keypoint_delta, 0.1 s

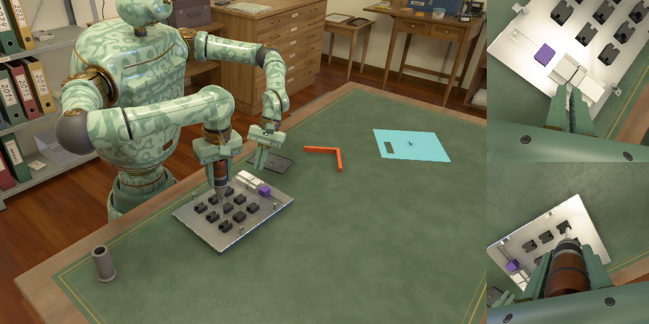R -64 574 758, 1 100 -1, -88 0 -47, 38. L 46 689 982, -24 90 -37, -93 -11 34, 7. Base. Camera 775, 0 57 82, 100 1 0

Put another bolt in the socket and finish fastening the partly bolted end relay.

R500499500491500495509500505 L495501538512513524523514530 B500500500
